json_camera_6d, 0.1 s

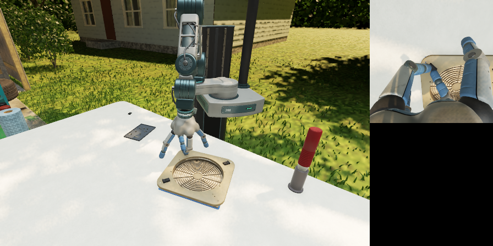R 0 109 808, -1 87 50, 37 46 -80, 3, tips 0 -13 157, 97 0 156, 0 9 158, -97 0 156. Base. Camera 523, 0 -88 -47
{"arm": {"position": [0.000, 0.109, 0.808], "rotation": [0.928, -0.178, 0.326, 0.371, 0.463, -0.805], "gripper": 0.003, "thumb": [0.000, -0.013, 0.157], "index": [0.097, 0.000, 0.156], "middle": [0.000, 0.009, 0.158], "ring": [-0.097, 0.000, 0.156]}, "base": [0.000, 0.000, 0.000]}

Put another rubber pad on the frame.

{"arm": {"position": [-0.001, 0.109, 0.809], "rotation": [0.928, -0.178, 0.326, 0.371, 0.464, -0.804], "gripper": 0.000, "thumb": [0.000, -0.013, 0.158], "index": [0.120, 0.000, 0.142], "middle": [0.000, 0.012, 0.157], "ring": [-0.117, 0.000, 0.144]}, "base": [0.000, 0.000, 0.000]}
